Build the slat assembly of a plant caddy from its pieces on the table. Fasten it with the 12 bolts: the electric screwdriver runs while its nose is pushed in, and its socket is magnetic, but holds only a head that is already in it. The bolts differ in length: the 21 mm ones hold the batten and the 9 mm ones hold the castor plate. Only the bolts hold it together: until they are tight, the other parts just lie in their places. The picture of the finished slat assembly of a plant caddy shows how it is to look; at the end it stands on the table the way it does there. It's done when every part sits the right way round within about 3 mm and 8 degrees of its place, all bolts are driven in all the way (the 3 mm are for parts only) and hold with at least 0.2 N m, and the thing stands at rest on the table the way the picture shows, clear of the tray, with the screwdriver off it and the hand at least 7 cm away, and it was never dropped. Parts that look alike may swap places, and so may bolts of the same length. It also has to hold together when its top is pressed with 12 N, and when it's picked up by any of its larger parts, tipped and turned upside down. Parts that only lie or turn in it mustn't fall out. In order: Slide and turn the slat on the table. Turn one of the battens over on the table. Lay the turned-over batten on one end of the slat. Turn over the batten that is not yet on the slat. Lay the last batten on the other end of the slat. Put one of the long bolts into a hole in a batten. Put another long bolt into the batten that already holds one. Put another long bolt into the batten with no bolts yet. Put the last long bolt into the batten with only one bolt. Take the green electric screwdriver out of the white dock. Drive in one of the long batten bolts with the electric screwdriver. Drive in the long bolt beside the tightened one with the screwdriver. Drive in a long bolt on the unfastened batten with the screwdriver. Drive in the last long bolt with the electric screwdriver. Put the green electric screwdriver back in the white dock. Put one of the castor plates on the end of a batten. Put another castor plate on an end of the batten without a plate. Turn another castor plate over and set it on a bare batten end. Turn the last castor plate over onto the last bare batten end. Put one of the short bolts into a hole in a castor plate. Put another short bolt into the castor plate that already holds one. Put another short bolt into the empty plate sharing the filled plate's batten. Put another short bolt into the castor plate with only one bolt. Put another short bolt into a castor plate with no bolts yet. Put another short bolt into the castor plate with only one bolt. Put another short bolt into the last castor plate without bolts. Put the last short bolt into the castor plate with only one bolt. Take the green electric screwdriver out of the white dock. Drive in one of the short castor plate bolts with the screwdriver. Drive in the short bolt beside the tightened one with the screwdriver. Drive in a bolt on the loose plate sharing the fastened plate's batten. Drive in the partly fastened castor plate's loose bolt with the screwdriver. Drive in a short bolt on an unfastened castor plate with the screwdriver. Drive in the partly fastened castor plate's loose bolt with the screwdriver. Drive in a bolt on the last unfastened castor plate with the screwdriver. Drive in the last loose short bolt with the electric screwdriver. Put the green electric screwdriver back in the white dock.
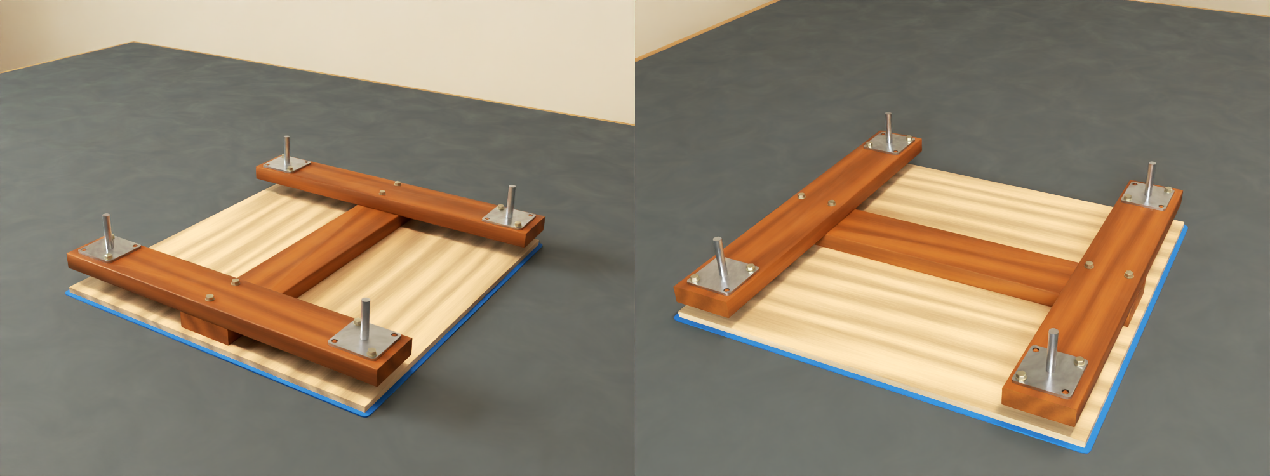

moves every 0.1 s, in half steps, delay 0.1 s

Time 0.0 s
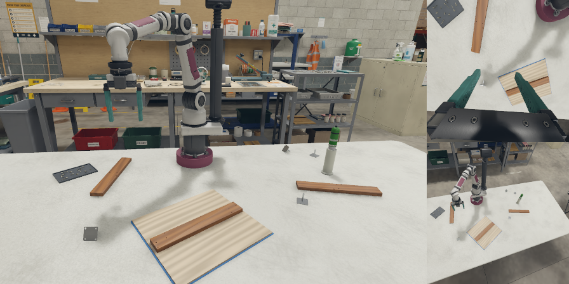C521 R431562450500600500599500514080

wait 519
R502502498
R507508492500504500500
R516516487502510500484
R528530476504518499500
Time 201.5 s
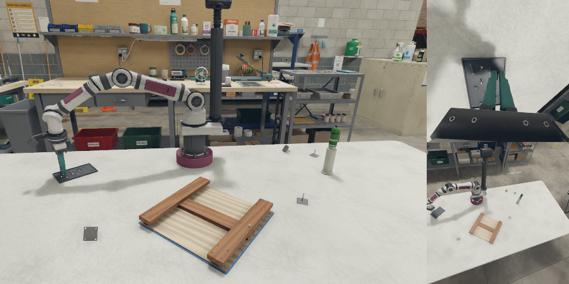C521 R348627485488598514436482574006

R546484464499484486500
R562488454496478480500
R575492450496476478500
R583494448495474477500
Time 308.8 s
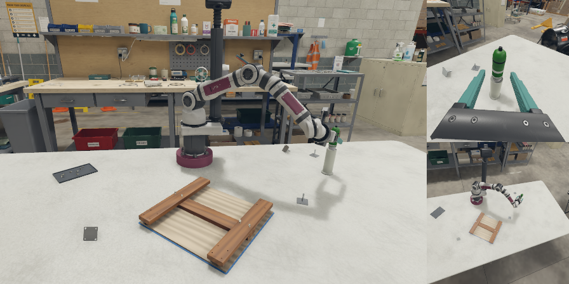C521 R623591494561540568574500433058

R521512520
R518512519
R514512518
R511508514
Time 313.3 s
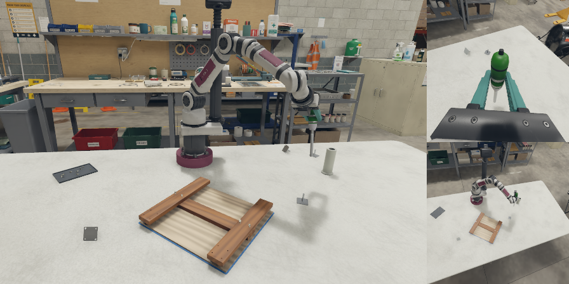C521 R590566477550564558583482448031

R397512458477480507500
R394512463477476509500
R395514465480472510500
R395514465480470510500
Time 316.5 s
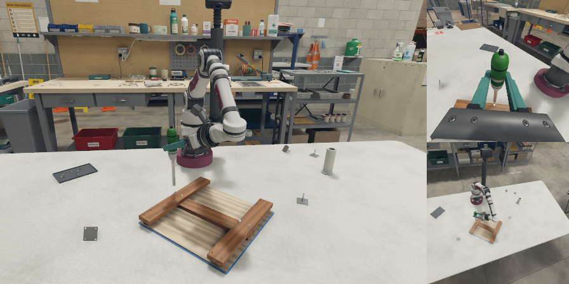C521 R466580441423541549554500584031

hold
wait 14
R502500500
R502506500
R504510497
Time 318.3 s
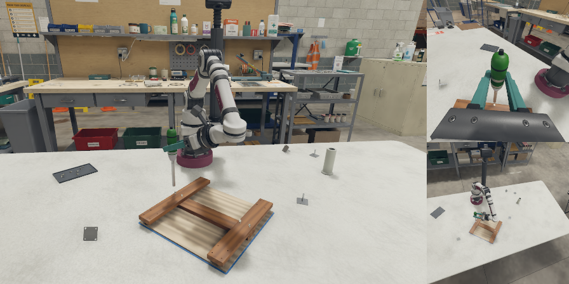C521 R467580440423541549553500585031

R504514497
R504516499
R504514499
R502510500
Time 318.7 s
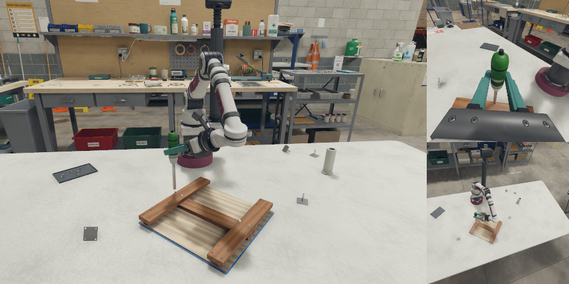C521 R467583440423540549553500585031

R500508500
R500508500
R502508500
R502508500
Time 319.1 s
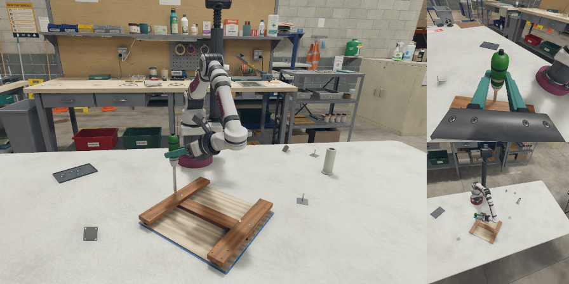C521 R467586440423541549553500585031

R500508500
R500506500
R500506500
R500506500
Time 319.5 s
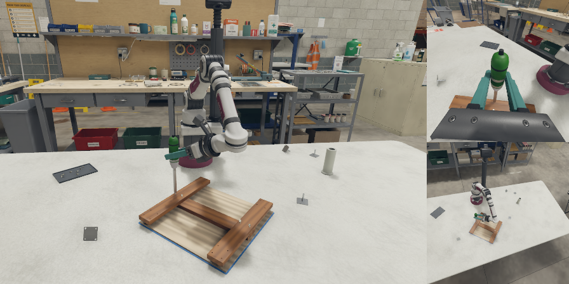C521 R468587440422540548553500585031

R500506500
hold
R500506500
hold
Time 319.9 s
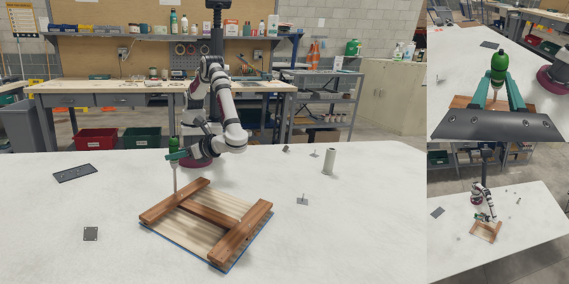C521 R468587440422540549553500585031

R498506500
hold
hold
hold
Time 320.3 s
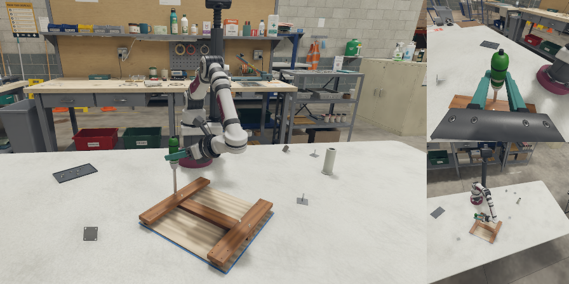C521 R468588440422540549553500585031

hold
hold
hold
hold
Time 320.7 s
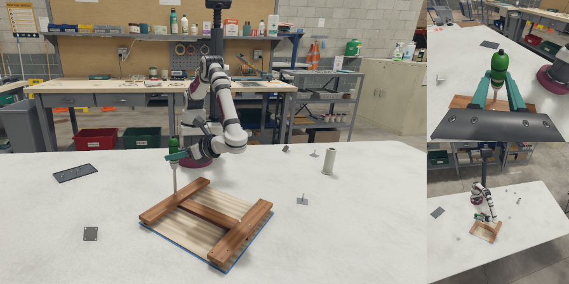C521 R468588440422540549553500585031

hold
hold
R500504500
hold
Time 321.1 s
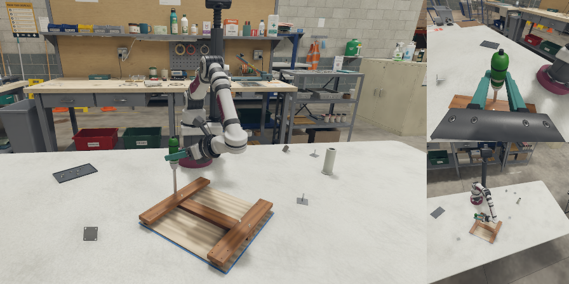C521 R468588440422540549553500585031

R500506500
hold
hold
hold
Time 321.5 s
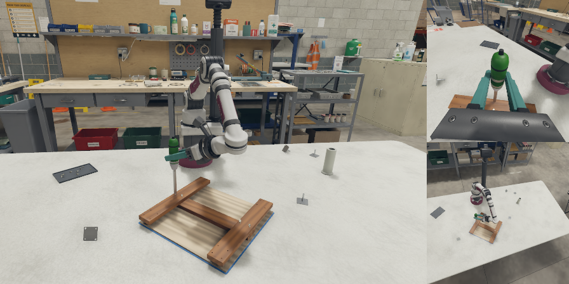C521 R468588440422540549553500585031

hold
R500506500
hold
hold
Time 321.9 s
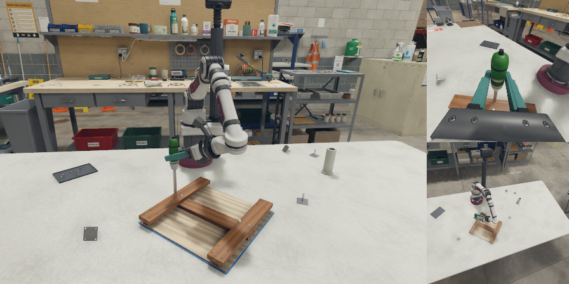C521 R468588440422540549553500585031

hold
R498506502
hold
hold
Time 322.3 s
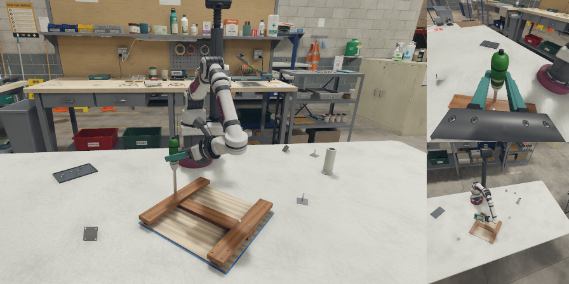C521 R468588440422540548553500585031

R500506500
hold
R500506500
hold
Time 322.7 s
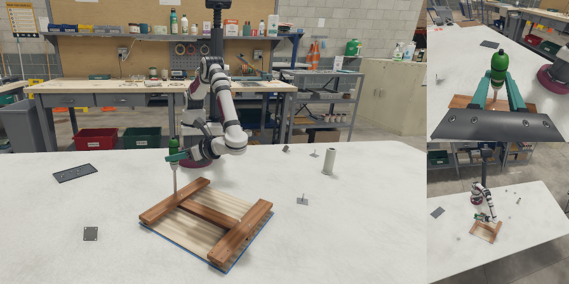C521 R468589440422540549553500585031

hold
hold
hold
hold
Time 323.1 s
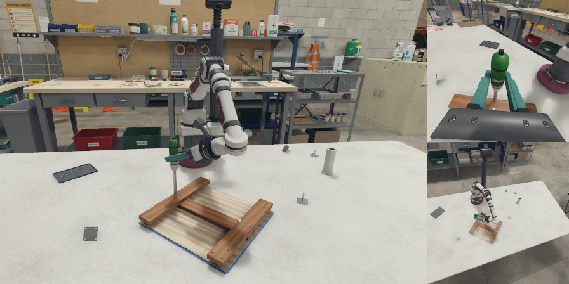C521 R468589440422540549553500585031

hold
hold
hold
hold
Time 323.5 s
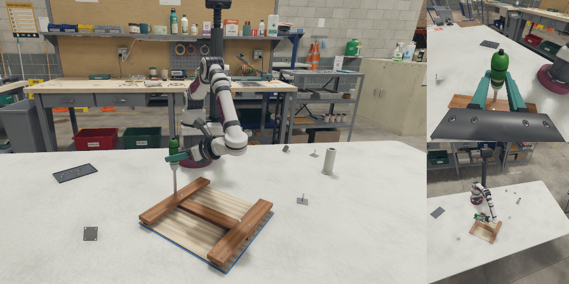C521 R468589440422540549553500585031

hold
R500504502
hold
hold
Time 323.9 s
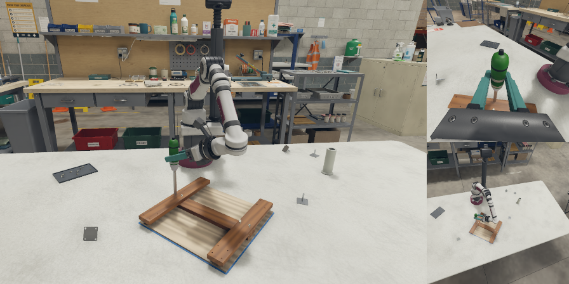C521 R468589440422540548553500585031

hold
hold
hold
hold
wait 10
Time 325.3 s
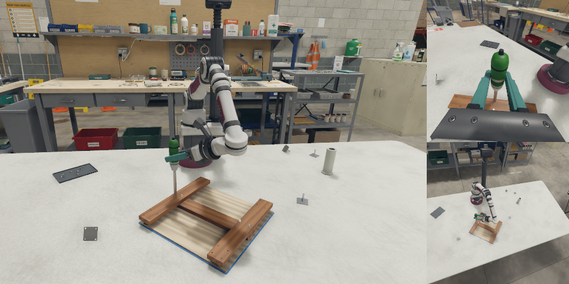C521 R468589440422540548553500585031

hold
hold
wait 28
R500502500
R500498502
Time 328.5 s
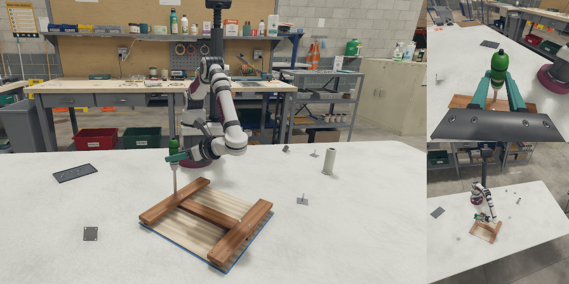C521 R468589440422540548553500585031

R498492502
R498488502
R502480498
R505468495
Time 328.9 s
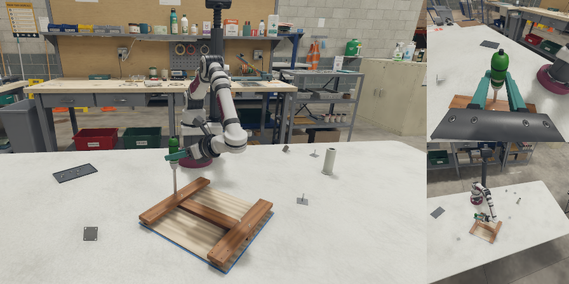C521 R468587440423541548553501585031

R511466492
R516470488
R518478486
R518488488
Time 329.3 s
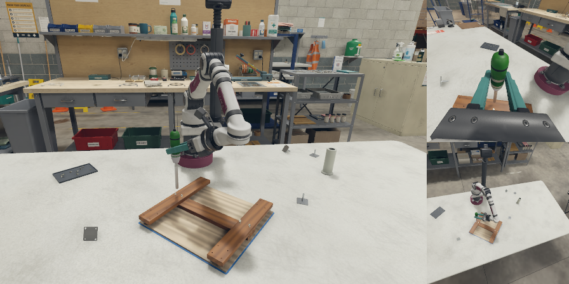C521 R470580438423541548553500585031

R512498491
R505504495
R502506500
R500502500
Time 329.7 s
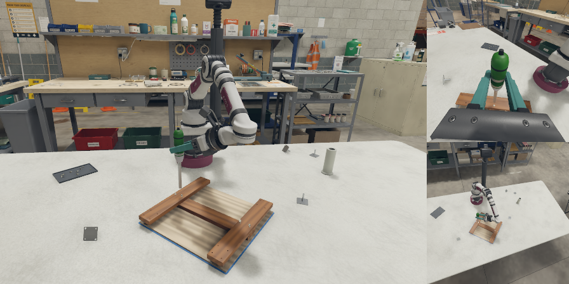C521 R472580436423541549553500585031

hold
hold
hold
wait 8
R502502500
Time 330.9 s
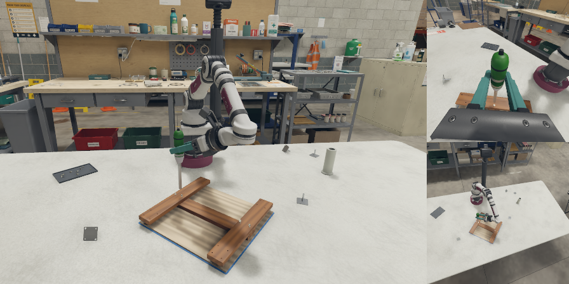C521 R472580436423541548553500585031

R502508500
R504512497
R505516495
R505516497
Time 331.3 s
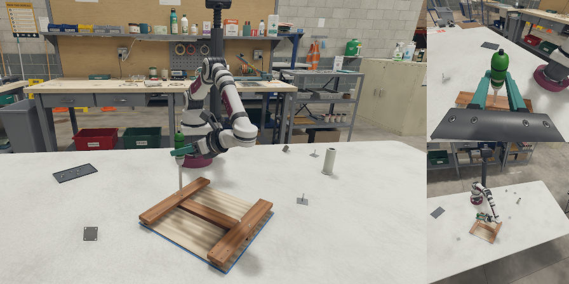C521 R473583436423541549553500585031

R504514499
R502510500
R500506500
R500506500
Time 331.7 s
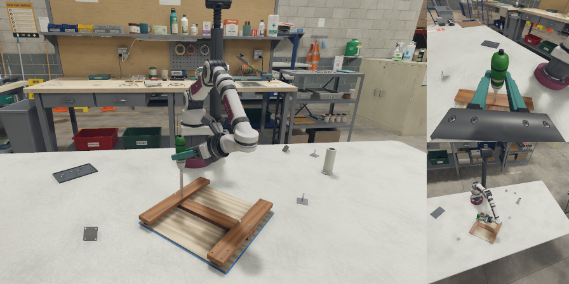C521 R474585436423541549553500585031

R500506500
R500506500
R500508500
R500508500
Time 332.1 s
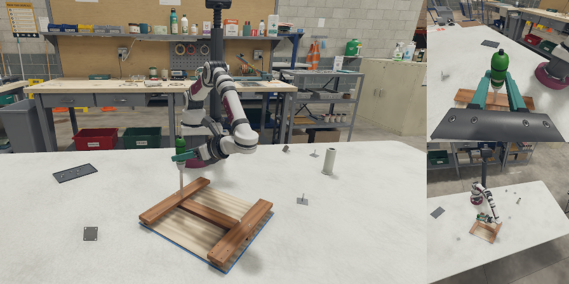C521 R474586436422540548553500585031

R500508500
hold
R500506502
hold
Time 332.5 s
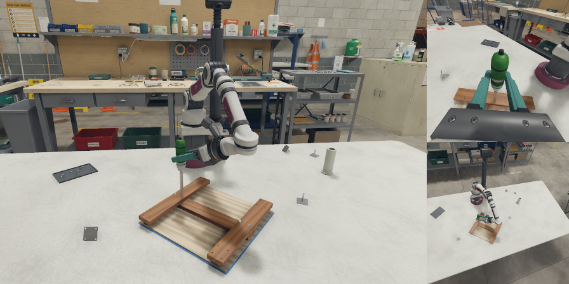C521 R474587435423540549553500585031

R498504500
R498504500
R500504500
R500506500
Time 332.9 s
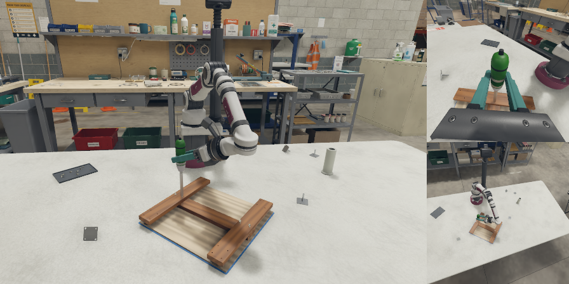C521 R474587436423541549553500585031

hold
hold
hold
hold
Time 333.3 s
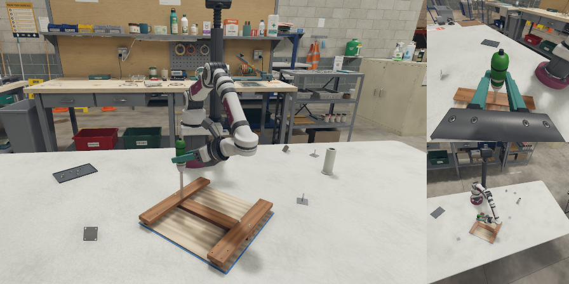C521 R474587435422540549553500585031

hold
hold
hold
hold
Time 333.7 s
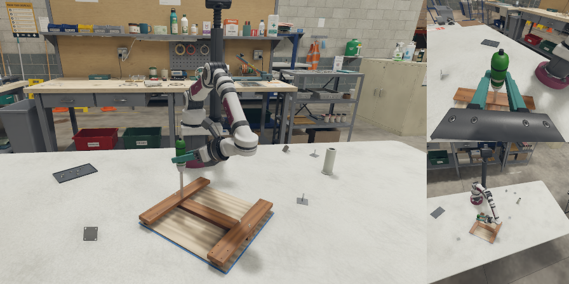C521 R474588435423541549553500585031

hold
hold
R500504500
R500506500
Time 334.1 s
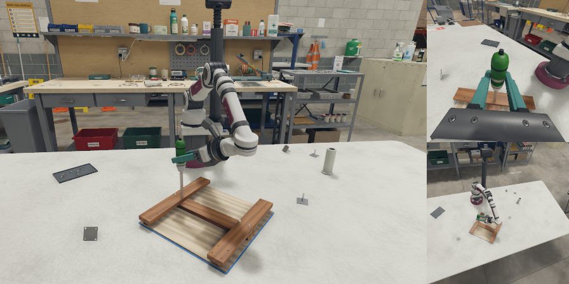C521 R474588435423541549553500585031

hold
hold
hold
hold
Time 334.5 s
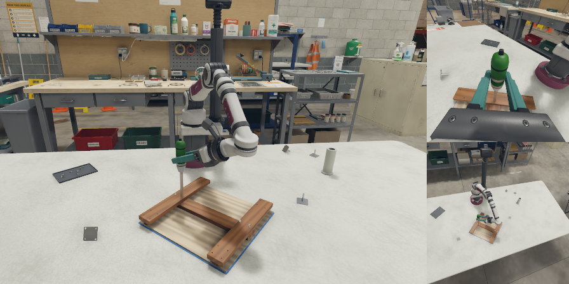C521 R474588435422540549553500585031

R500504500
hold
R500506500
hold
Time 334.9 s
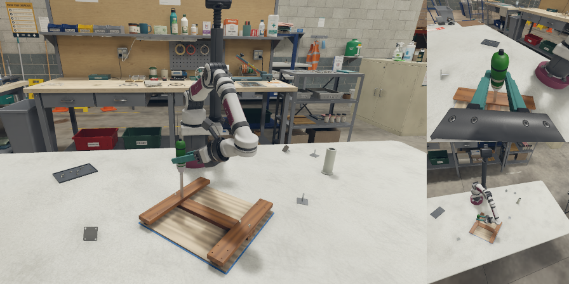C521 R474588435422540549553500585031

R498506500
hold
hold
hold
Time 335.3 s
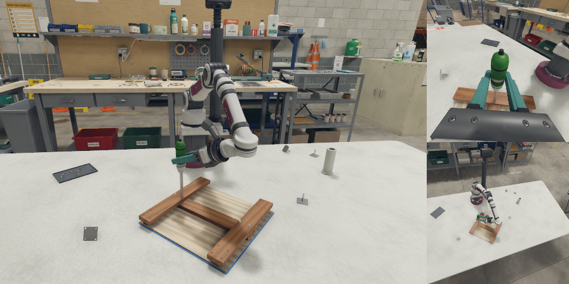C521 R474588435423541549553500585031

hold
R498506500
hold
hold
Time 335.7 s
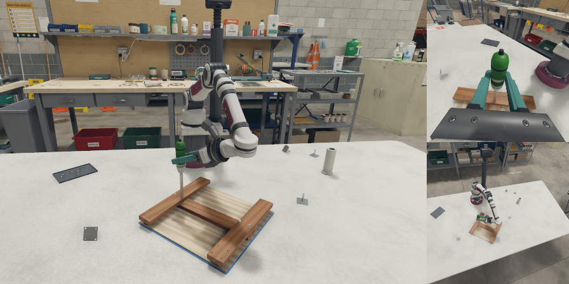C521 R474589436423541549553500585031

R500506500
hold
hold
hold
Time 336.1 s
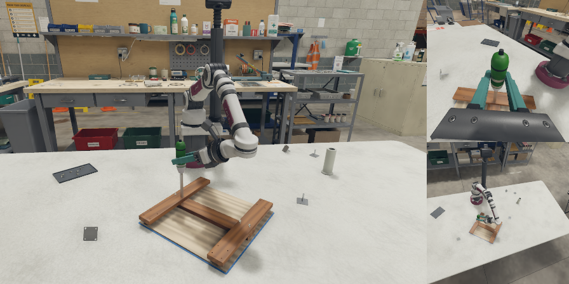C521 R474589435422540549553500585031

hold
hold
hold
hold
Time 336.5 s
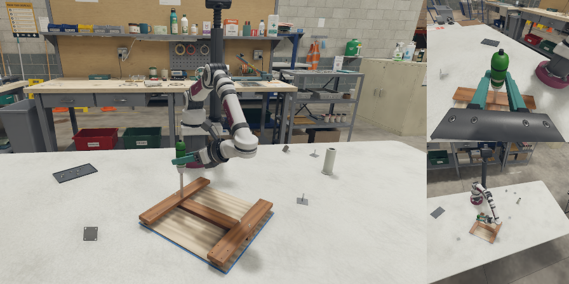C521 R474589435422540549553500585031

hold
hold
hold
hold
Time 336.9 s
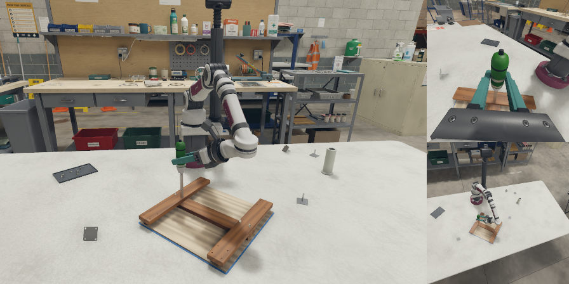C521 R474589435422540549553500585031

hold
hold
hold
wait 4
R500500500
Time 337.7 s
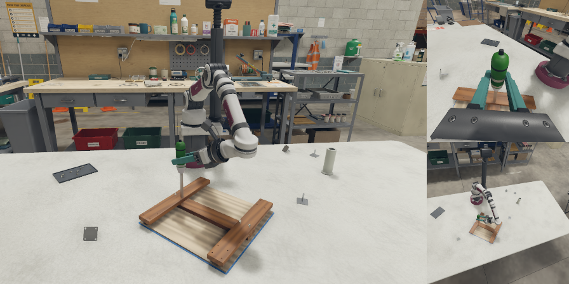C521 R474589436423540549553500585031

R500496500
R500490500
R500484500
R505478493500494498500
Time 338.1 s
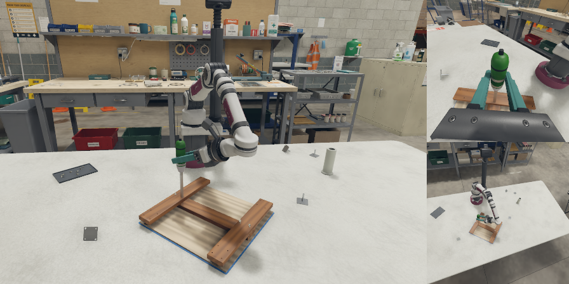C521 R474588436423540549553500585031

R513474483500490498500
R521478475502482500500
R530484467502474500500
R538488459502470498500
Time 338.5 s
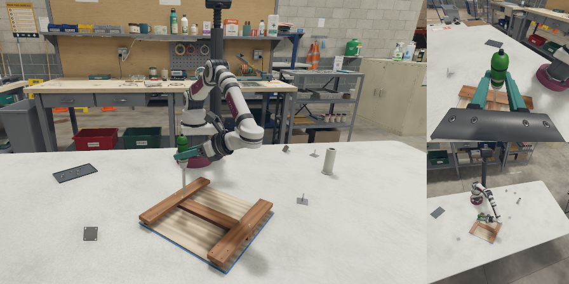C521 R476583432420542542546499589031

R545490454502466498500
R549492451502464500500
R553494452502464500500
R559494449502464500500
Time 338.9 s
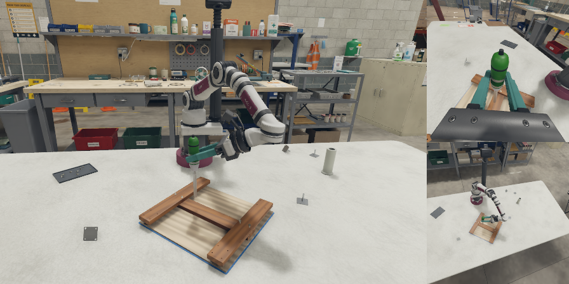C521 R486581423412542522523498597031

R563492448500464500500
R567492447498464500500
R571490448498462500500
R571494450498464500500
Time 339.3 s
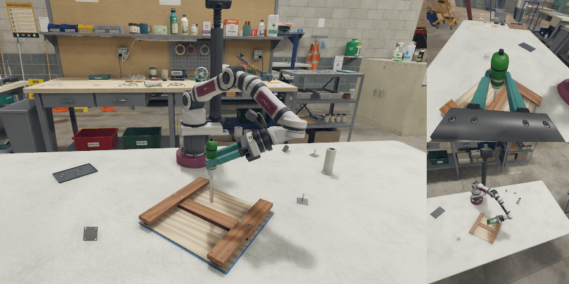C521 R499579412409542499497497600031

R570496453496468501500
R557502461496474501500
R543506473496480501500
R527508484498488500500
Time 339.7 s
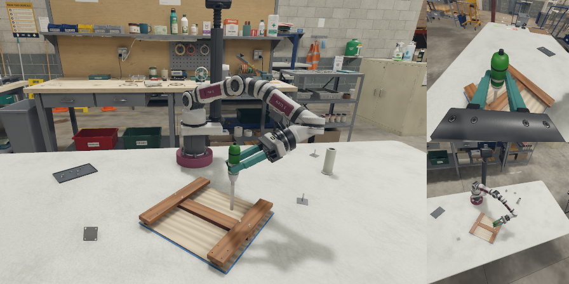C521 R514579402412541477475499597031

R515508493
hold
hold
hold
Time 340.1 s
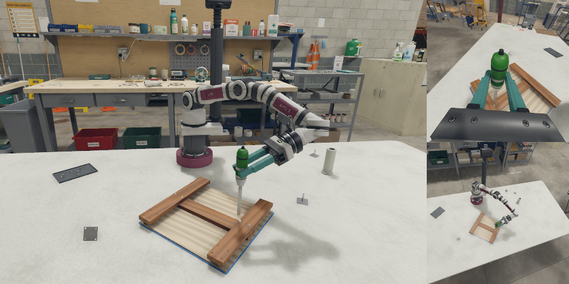C521 R518580400413541472470500595031

hold
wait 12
R502502500
R504506499
R504510501
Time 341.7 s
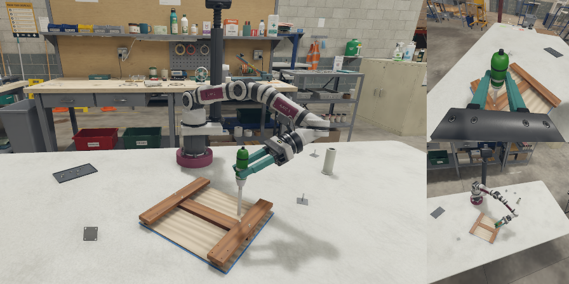C521 R518581400413541473470500595031

R507514503
R507514503
R504512501
R502510500
